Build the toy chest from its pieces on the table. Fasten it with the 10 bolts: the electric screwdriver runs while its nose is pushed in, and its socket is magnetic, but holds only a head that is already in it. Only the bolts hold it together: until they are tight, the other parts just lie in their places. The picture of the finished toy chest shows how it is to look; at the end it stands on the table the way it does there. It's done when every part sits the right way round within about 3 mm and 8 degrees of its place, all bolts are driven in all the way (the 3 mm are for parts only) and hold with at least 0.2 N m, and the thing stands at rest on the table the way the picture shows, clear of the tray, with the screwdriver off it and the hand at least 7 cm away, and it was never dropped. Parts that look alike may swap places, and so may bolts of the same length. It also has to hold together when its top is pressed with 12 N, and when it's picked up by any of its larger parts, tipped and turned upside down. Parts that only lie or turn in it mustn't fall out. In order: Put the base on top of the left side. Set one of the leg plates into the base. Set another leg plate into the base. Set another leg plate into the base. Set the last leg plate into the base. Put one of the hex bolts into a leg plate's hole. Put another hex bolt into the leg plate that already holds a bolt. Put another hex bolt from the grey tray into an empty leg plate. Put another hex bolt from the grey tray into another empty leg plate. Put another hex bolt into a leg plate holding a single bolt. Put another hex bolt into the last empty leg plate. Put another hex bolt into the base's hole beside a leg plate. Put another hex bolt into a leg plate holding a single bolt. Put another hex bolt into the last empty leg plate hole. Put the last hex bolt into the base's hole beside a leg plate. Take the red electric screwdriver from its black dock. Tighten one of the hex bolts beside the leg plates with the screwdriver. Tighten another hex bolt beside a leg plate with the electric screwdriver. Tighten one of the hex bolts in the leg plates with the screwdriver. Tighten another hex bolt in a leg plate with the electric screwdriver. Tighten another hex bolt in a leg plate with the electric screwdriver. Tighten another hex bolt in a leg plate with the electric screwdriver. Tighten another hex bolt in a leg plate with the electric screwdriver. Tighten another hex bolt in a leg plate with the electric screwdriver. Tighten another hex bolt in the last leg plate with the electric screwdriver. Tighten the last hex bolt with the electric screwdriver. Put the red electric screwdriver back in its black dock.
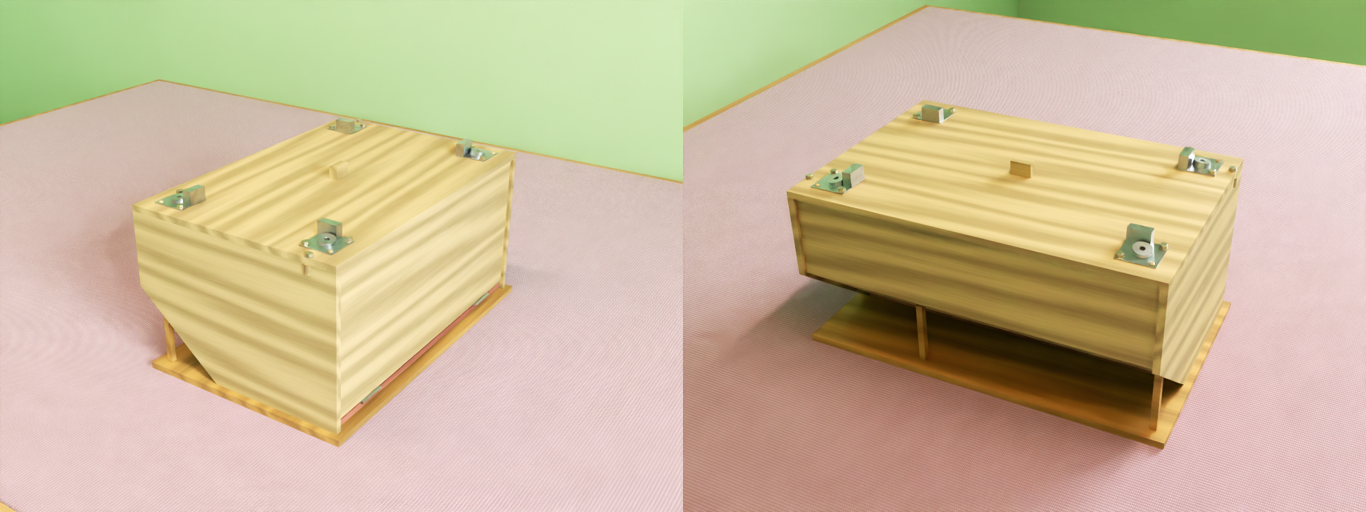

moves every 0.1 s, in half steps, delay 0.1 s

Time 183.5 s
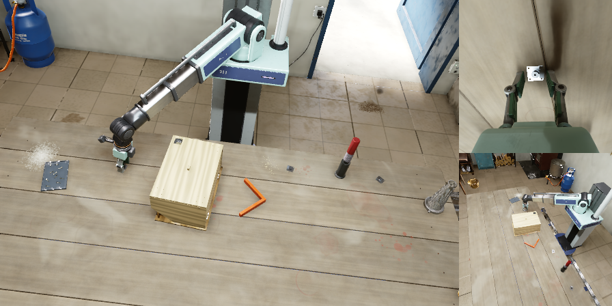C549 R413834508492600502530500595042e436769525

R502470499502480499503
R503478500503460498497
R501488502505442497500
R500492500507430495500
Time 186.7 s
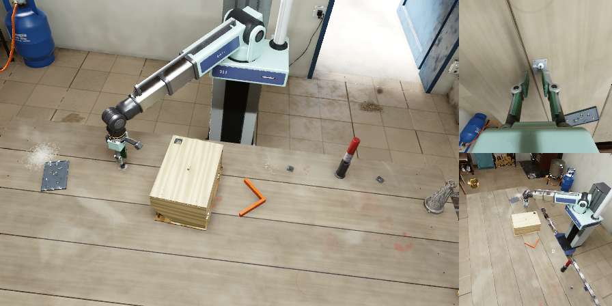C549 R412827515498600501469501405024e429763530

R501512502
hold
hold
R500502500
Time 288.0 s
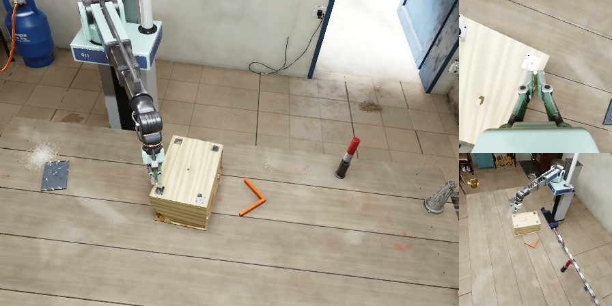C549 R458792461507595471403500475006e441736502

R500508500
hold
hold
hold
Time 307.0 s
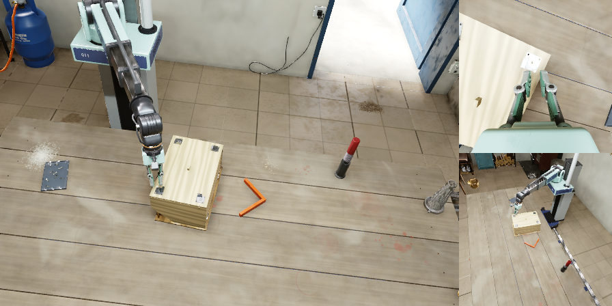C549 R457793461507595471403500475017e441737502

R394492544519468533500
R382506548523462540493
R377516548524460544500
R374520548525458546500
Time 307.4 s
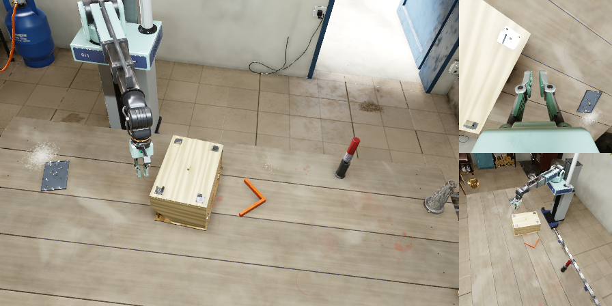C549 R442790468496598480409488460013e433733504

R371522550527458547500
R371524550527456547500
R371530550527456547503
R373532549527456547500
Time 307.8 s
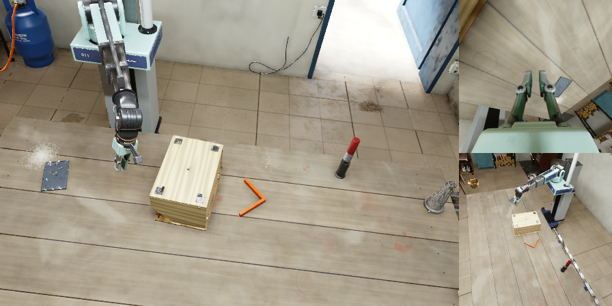C549 R420794477473596491427474436013e425736506

R373534549527458547500
R374534548527458547500
R377538548525458546496
R379542547525458546500
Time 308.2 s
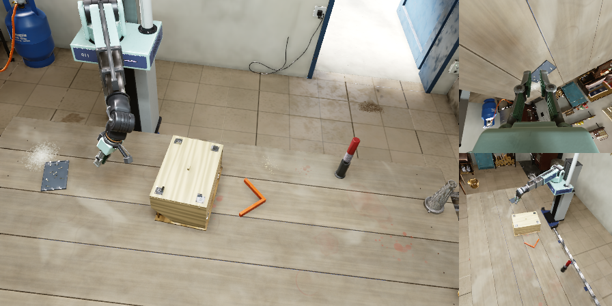C549 R396800487448585496457470415016e416748514

R379546547525456546500
R382548545527456547500
R384552541527456547500
R387556539525456546500
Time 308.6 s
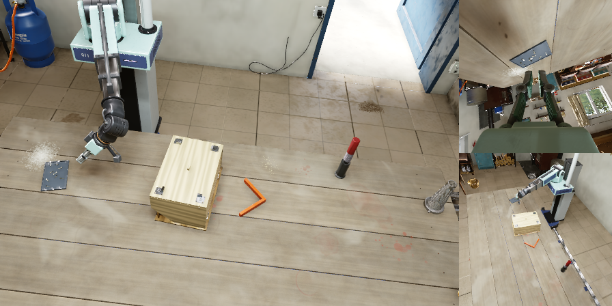C549 R377806495431572493483475405011e410758521

R392566538525456546500
R400574539524458544500
R418576534520466538500
R440572523514476527500
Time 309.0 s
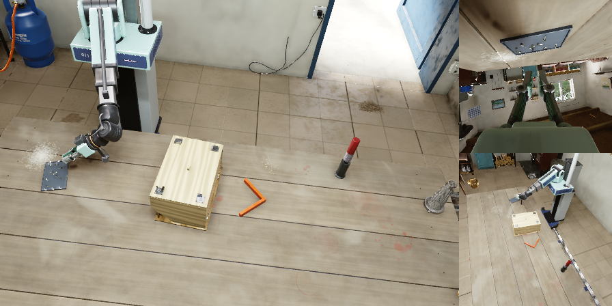C549 R356818502416551483516492402011e399779535

R463562514508486514500
R481550508505492507500
R493534505
R498522501
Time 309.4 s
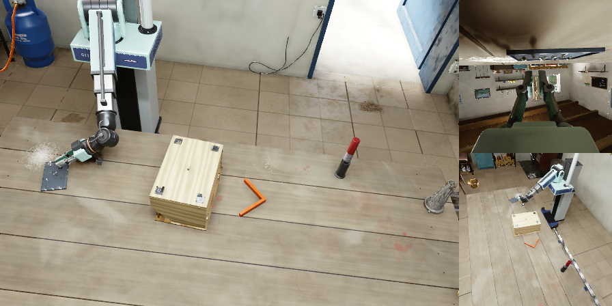C549 R350828505413544477525499403011e396789538

R500514500
R500510500
hold
hold
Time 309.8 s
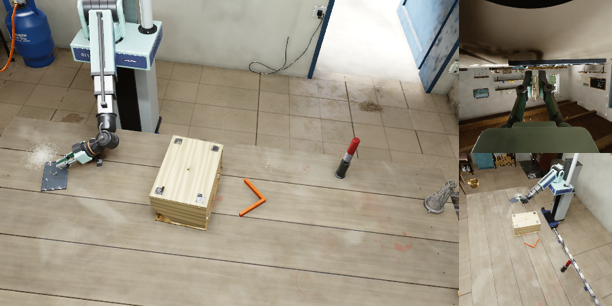C549 R350830505413544477525499403011e396790538

hold
hold
hold
hold
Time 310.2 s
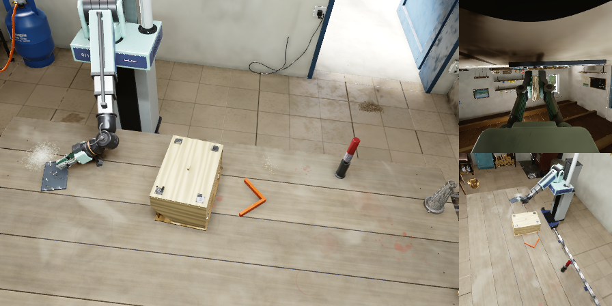C549 R350830505413545477525499403011e396791538

hold
hold
hold
hold
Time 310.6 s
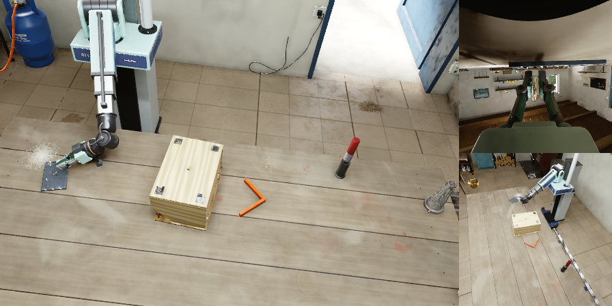C549 R350830505413545477525499403011e396791538

hold
hold
hold
hold
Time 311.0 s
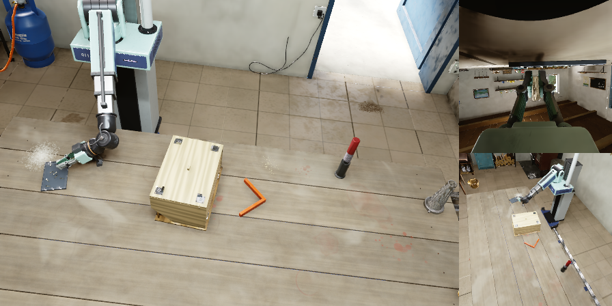C549 R350830505413545477525499403011e396791538

hold
hold
hold
hold
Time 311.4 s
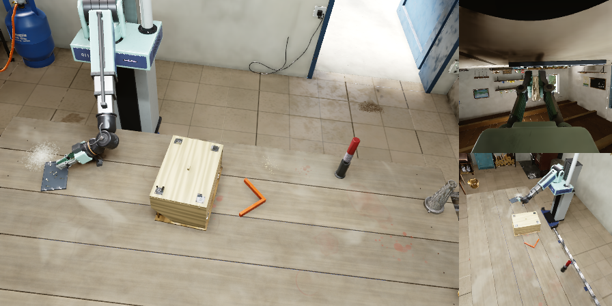C549 R350830505413545477525499403011e396791538

hold
hold
hold
hold
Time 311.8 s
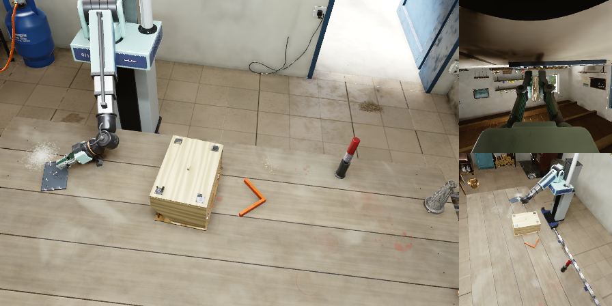C549 R350830505413545477525499403011e396791538

hold
hold
hold
hold
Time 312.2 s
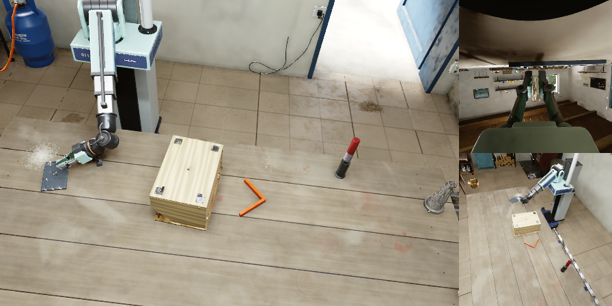C549 R350830505413545477525499403011e396791538

hold
hold
hold
hold
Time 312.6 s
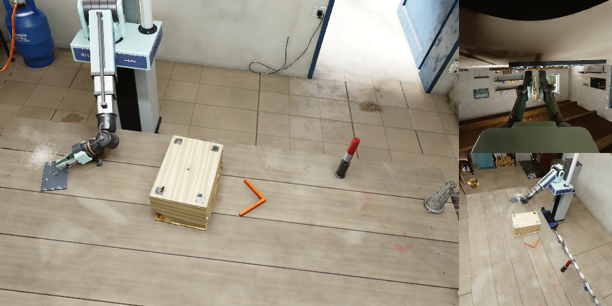C549 R350830505413545477525499403011e396791538

hold
hold
hold
hold
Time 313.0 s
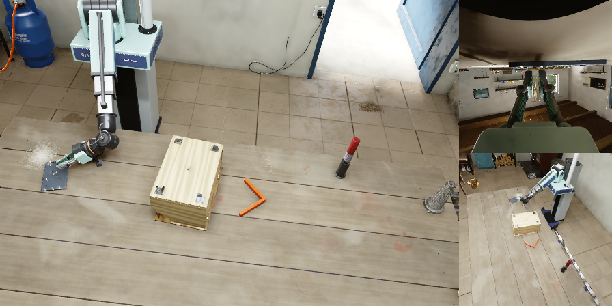C549 R350830505413545477525499403011e396791538

hold
hold
hold
hold
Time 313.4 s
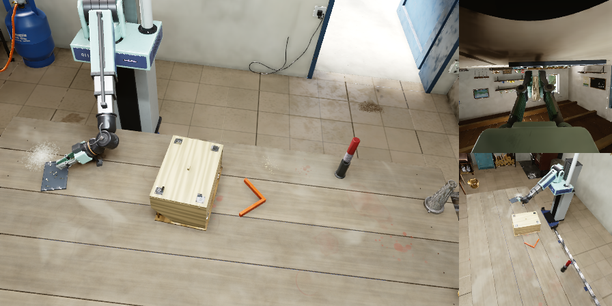C549 R350830505413545477525499403011e396791538

hold
hold
hold
hold
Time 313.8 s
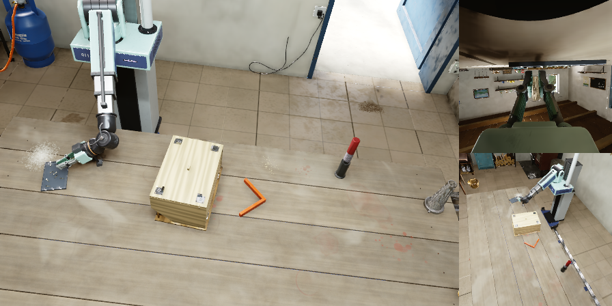C549 R350830505413545477525499403011e396791538

hold
hold
hold
hold
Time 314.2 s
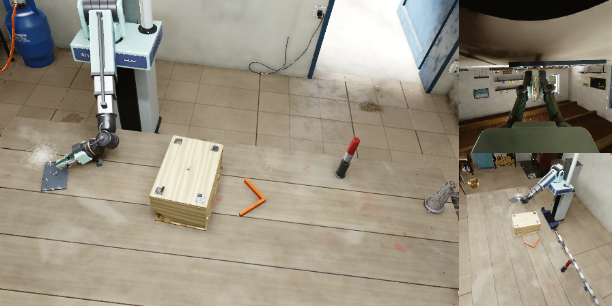C549 R350830505413545477525499403011e396791538

hold
hold
hold
hold
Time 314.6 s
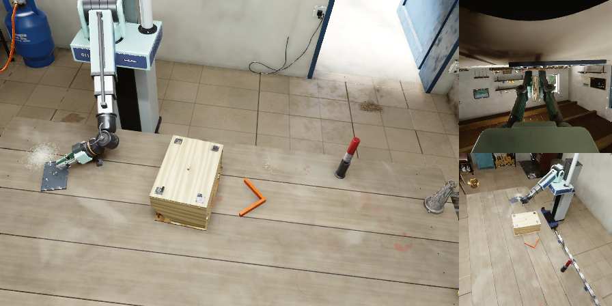C549 R350830505413545477525499403011e396791538

hold
hold
hold
hold
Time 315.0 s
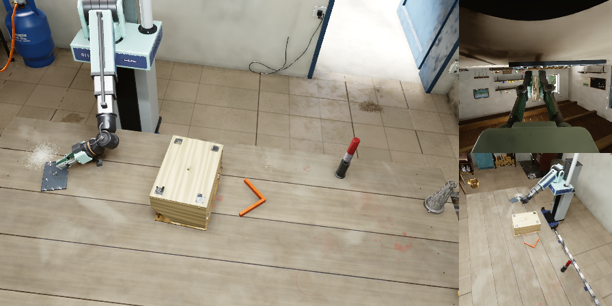C549 R350830505413545477525499403011e396791538

hold
hold
hold
hold
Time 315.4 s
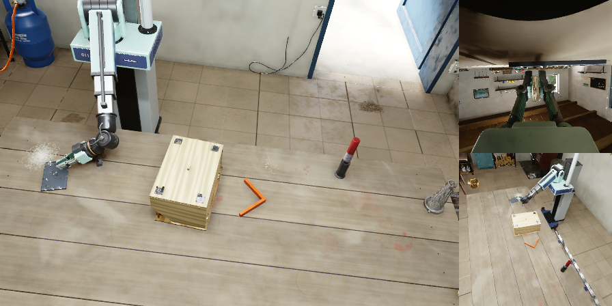C549 R350830505413545477525499403011e396791538

hold
hold
hold
hold
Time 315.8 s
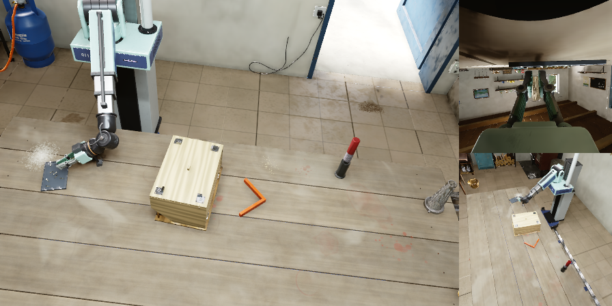C549 R350830505413545477525499403011e396791538

hold
R503504500499502498500
R503508500
R504512502
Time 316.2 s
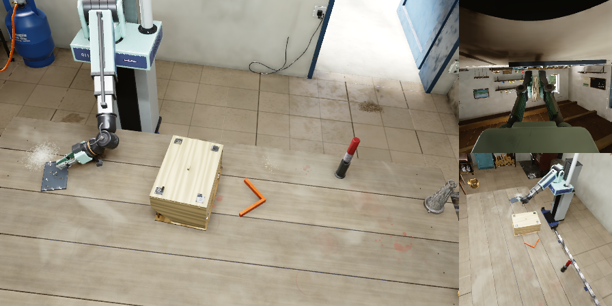C549 R350830505413545477525499403011e396791538

R501512502
R501510502
R500508500
R500506500
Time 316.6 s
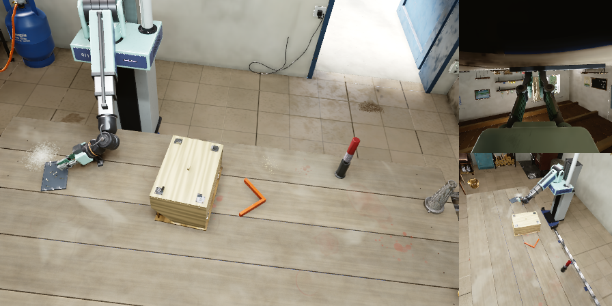C549 R350832505413545478524498403011e396792538

hold
R500502500502500499489
hold
hold
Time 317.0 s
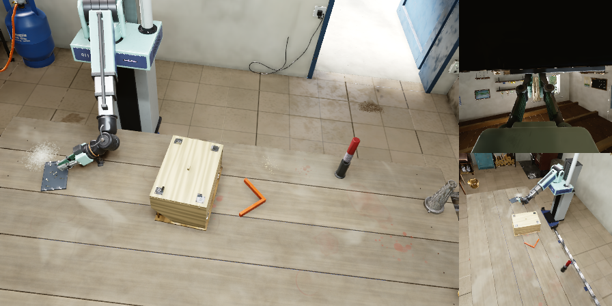C549 R350833505414545478524498403011e396793538

hold
hold
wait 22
R500494500
R503474500
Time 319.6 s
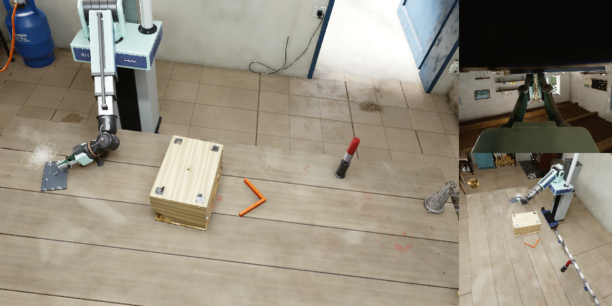C549 R350833505414546478524499403006e396793538

R511450495502498496500
R531428485509492489500
R553418472516486481500
R575420461523482474500
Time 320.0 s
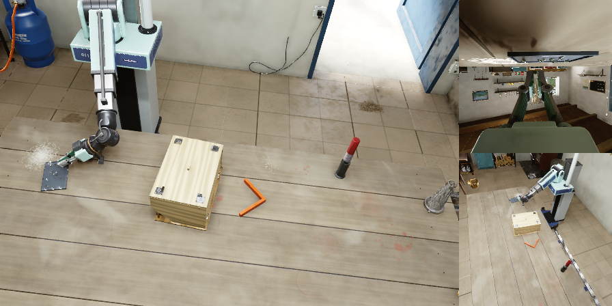C549 R353825504416550478526501403006e397786538

R589426453527478469500
R599436449528478467500
R606440446527476466500
R611446445527476466500
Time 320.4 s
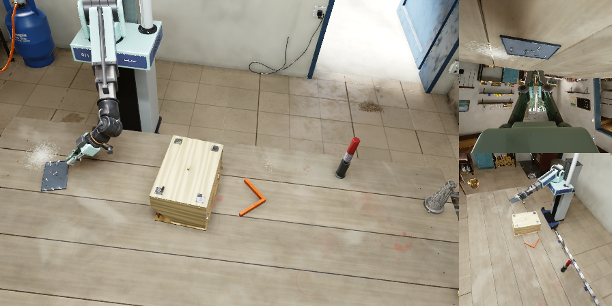C549 R370811495431569478540510409006e404763530

R611448445529478465500
R613454444530478466500
R614458443530478466500
R615462440530476466500
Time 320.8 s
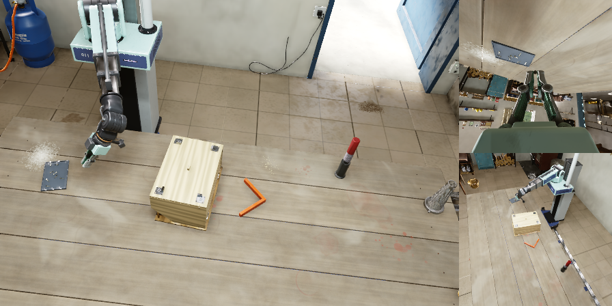C549 R387804486447583482552515416006e410753521

R613464439529476465500
R613464439529478465500
R615464440529478465500
R616466442530478466500
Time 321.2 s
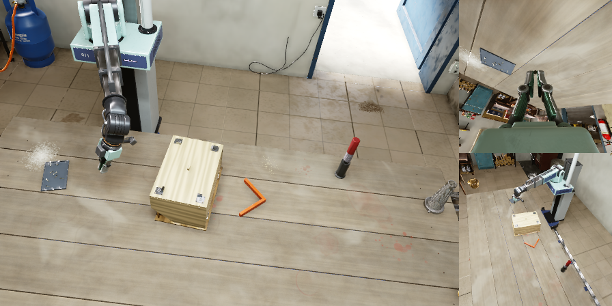C549 R406797476466594491566516426006e417742506

R619470442530478466500
R620472441530478466500
R623474442530478466500
R622476440529478465500
